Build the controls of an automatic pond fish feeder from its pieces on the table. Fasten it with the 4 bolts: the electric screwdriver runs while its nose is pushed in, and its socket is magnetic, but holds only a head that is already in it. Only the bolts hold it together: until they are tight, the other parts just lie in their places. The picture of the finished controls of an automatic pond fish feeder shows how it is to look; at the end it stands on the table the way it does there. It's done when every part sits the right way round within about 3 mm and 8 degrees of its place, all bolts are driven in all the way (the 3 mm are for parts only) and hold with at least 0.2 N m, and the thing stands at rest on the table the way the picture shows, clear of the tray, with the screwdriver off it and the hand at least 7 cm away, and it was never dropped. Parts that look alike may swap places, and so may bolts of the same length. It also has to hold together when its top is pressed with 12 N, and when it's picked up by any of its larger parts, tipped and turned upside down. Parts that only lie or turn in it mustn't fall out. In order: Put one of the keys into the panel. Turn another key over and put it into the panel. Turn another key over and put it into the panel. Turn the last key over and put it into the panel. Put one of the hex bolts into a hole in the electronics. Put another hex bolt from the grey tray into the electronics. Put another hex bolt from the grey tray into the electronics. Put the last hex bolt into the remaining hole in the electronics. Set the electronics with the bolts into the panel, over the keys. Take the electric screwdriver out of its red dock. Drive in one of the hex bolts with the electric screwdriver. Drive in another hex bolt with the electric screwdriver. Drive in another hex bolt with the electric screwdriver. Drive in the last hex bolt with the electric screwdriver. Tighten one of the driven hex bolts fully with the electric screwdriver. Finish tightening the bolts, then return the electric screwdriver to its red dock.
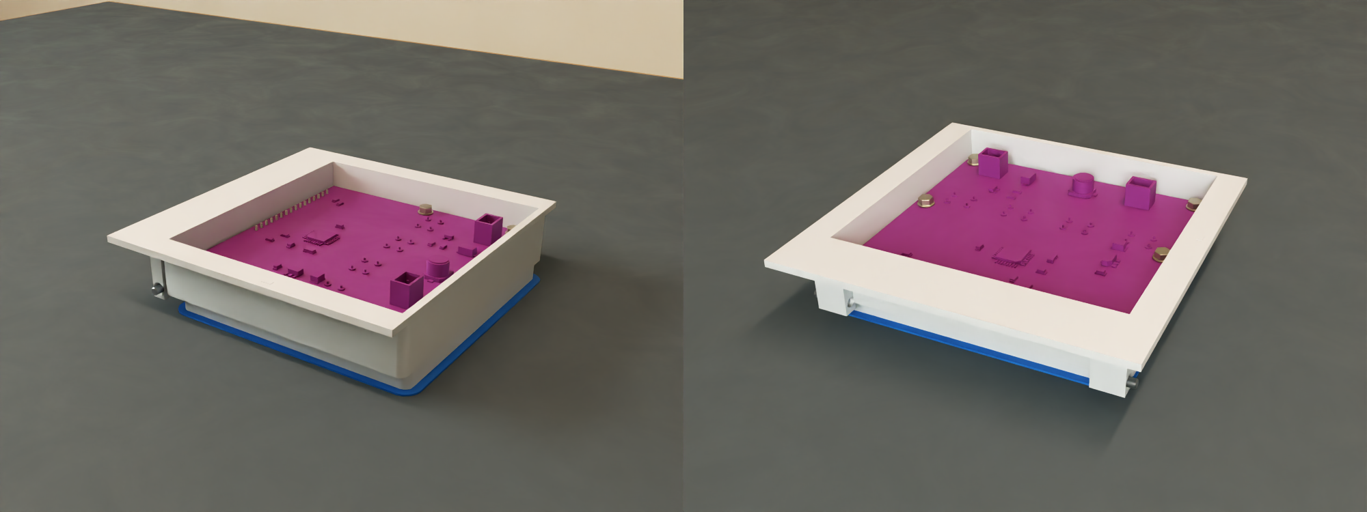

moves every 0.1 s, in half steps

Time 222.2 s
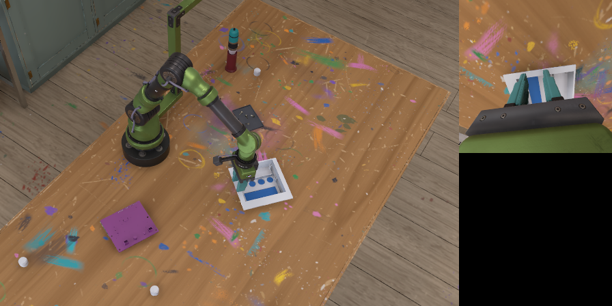C554 R529895503491600497467500594037e479790532

R441494415492494519500
R439500413492494519500
R439502413492494519500
R441504417492494519500
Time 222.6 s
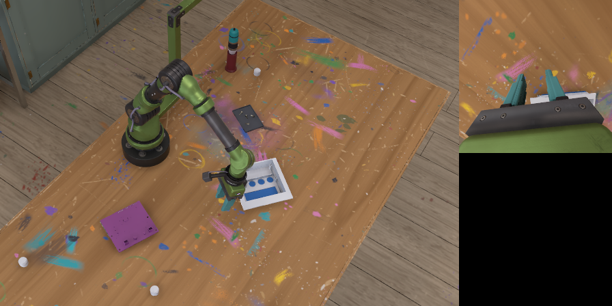C554 R516894484478597491463500593041e479792527

R442502420492492519500
R440504419493492517500
R438504419491494517500
R438504419490494519500
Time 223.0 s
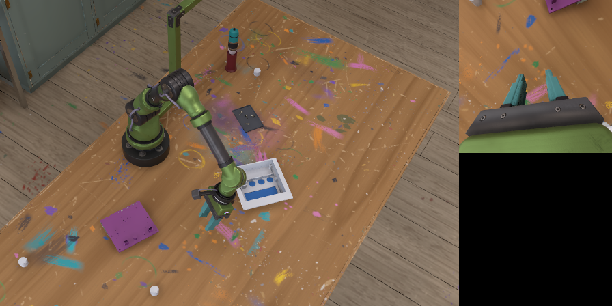C554 R503895466466593484458500591041e480795521

R440504419490494519500
R438502419491494517500
R439500417491494517500
R439498415491494517500
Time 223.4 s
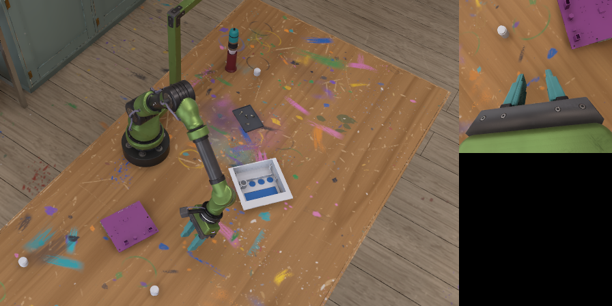C554 R489895448455586477454500589041e482800514

R441498417491492517500
R441498424489492516500
R443502428489494516500
R443510428491494517500
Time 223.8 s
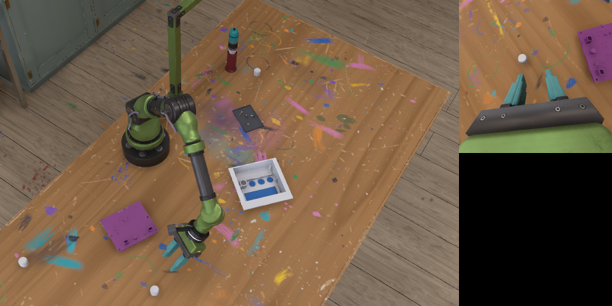C554 R477895431446578468450500586041e483805507

R446520431491494515500
R459534439492496511500
R473542452495496507500
R486538475
